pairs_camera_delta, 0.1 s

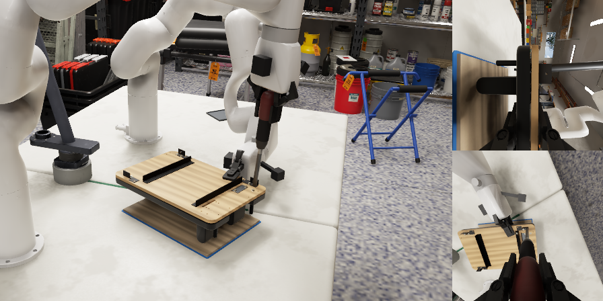R 91 -91 1018, -11 90 42, 70 37 -62, 33. L 13 73 1140, -38 38 -84, 4 -90 -43, 24. Camera 610, 5 -91 -40

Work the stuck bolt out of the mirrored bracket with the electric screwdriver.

R: position x=+0 y=-3 z=+4 rotation rx=-0.1 ry=-0.2 rz=-0.4 grip=-33 | L: position x=-4 y=+5 z=+2 rotation rx=+1.5 ry=+0.7 rz=-0.2 grip=-24
